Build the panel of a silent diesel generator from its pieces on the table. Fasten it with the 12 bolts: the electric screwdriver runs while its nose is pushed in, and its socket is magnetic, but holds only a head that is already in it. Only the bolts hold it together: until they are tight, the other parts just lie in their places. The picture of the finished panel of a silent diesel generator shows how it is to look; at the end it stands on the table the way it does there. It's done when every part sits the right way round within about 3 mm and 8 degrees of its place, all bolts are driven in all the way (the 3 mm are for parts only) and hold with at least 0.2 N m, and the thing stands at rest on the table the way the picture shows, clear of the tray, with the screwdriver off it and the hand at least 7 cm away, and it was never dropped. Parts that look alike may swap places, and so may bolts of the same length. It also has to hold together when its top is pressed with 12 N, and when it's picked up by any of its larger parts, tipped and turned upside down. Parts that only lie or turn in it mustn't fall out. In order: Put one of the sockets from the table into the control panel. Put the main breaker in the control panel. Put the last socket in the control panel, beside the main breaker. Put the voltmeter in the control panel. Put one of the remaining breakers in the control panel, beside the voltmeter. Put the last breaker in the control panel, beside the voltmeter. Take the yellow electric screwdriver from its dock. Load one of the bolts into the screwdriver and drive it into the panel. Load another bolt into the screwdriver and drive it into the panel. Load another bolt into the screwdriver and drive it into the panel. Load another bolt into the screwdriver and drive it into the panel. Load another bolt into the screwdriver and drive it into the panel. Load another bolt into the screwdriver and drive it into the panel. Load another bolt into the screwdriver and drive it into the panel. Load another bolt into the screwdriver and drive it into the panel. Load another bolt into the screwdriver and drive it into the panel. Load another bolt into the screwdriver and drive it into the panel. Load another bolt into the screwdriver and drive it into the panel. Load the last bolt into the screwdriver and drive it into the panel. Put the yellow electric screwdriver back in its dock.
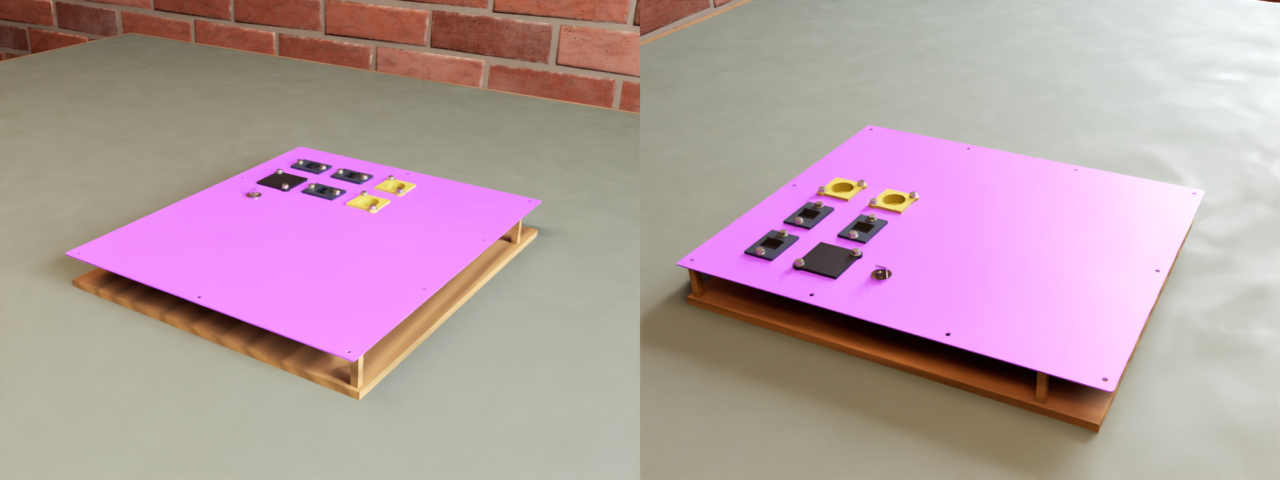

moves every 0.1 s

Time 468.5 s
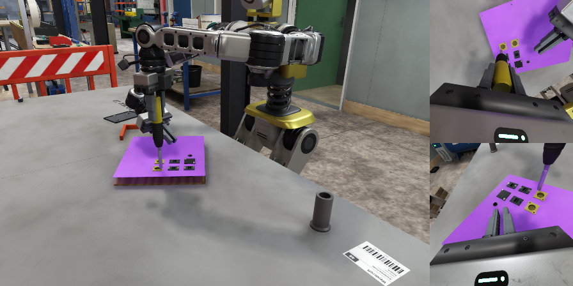C524 R470608496564550442432501426009e443560598 L464577465500600500545500589030e532528442

R485502528510501503500 L500501500
R479503536513501504500 L500501500
R476504542516502505500
R473504546517503505500e497474522
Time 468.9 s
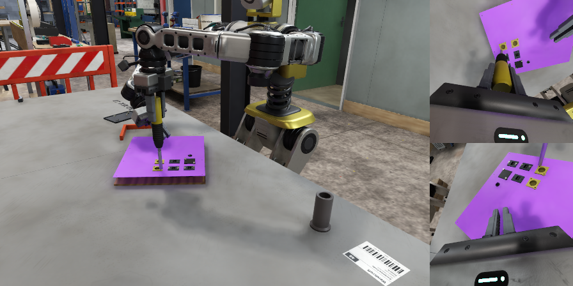C524 R462609511559564451430510429009e442552606 L464578465500600500545500589030e532528442

R472504548517503505500
R471503548517503506500
R472503549517503507500
R472502549517503507500
